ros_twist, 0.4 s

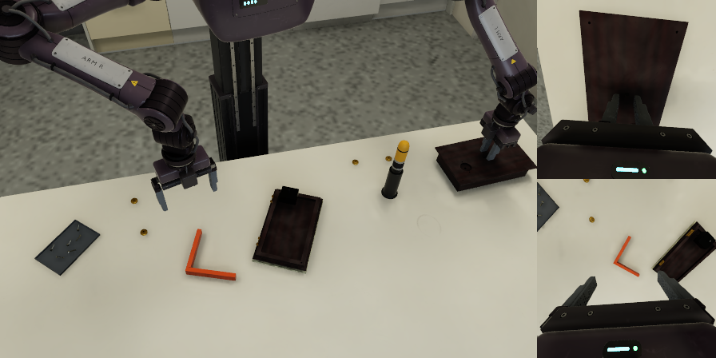R 352 -287 257, 0 0 -100, -8 100 0, 110. L 401 601 73, 0 0 -100, 99 -14 0, 26. Base. Camera 1029 -370 1100, -59 24 -77, 39 92 -1

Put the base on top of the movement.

right_twist: {linear: {x: 0.000, y: 0.000, z: 0.000}, angular: {x: 0.00, y: 0.00, z: 0.00}}
right_gripper: {position: 0.110}
left_twist: {linear: {x: 0.001, y: -0.001, z: -0.019}, angular: {x: -0.01, y: 0.01, z: 0.00}}
left_gripper: {position: 0.026}
cmd_vel: {linear: {x: 0.000, y: 0.000}, angular: {z: 0.000}}
